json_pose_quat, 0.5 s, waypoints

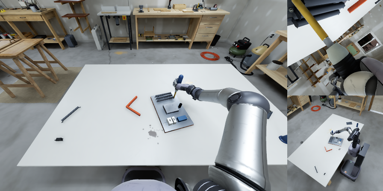R 685 -255 916, 100 0 -8, -2 99 -14, 0, tips 13 55 98, 18 60 105, 4 31 101, -10 44 100. Base. Head 0 50. Camera 128 -2 1407, 65 0 -76, 0 -100 0
{"arm": {"position": [0.685, -0.255, 0.916], "rotation": [0.677, -0.054, 0.732, -0.047], "gripper": 0.000, "thumb": [0.013, 0.055, 0.098], "index": [0.018, 0.060, 0.105], "middle": [0.004, 0.031, 0.101], "ring": [-0.010, 0.044, 0.100]}, "base": [0.000, 0.000, 0.000], "head": [-0.001, 0.866]}

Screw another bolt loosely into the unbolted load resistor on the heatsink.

{"arm": {"position": [0.686, -0.255, 0.911], "thumb": [0.015, 0.069, 0.089], "index": [0.017, 0.053, 0.103], "middle": [0.004, 0.028, 0.100], "ring": [-0.010, 0.043, 0.100]}}
